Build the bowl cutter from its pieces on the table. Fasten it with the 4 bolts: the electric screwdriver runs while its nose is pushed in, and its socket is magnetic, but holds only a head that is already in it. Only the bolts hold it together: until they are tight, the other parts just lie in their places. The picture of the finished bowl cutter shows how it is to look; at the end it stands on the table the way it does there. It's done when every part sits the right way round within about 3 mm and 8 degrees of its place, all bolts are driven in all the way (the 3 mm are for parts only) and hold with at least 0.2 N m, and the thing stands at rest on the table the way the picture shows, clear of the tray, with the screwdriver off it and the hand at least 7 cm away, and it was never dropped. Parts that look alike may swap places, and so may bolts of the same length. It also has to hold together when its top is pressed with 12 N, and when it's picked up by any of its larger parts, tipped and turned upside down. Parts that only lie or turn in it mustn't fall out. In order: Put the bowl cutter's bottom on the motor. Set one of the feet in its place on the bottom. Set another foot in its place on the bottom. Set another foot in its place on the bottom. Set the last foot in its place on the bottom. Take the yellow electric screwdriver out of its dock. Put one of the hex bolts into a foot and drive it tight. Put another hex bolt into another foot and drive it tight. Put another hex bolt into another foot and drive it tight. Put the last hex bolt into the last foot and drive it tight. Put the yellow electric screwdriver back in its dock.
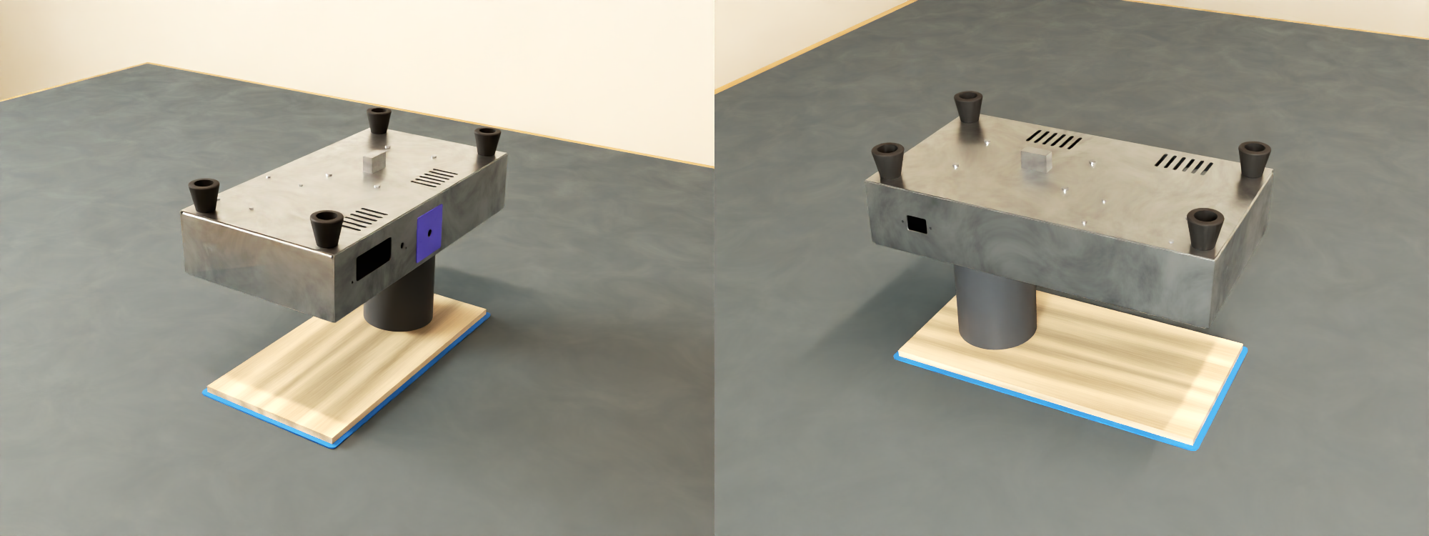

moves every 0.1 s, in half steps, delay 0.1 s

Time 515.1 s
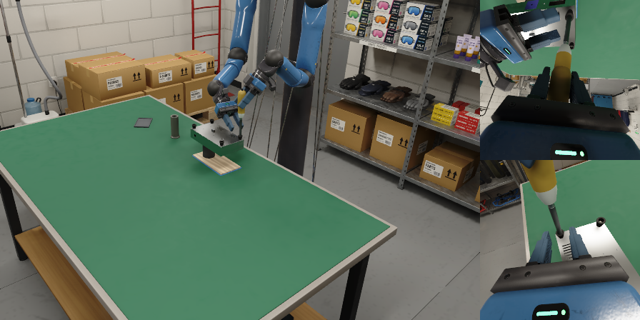C529 R505699678544548424414500450037e503654797 L505670673441578479534501406039e580661742

hold
hold
hold
L501510502
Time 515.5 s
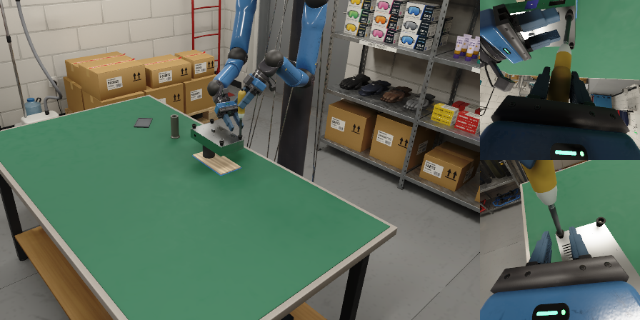C529 R505699678544548424414500450037e503654797 L505670673441578479535501406039e580661743

hold
L501512502
hold
hold
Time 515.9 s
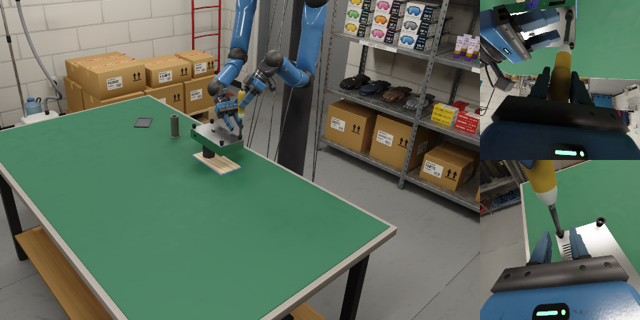C529 R505698678544548424414500450037e503654797 L505670673441578479534501406039e580661743

hold
hold
hold
hold
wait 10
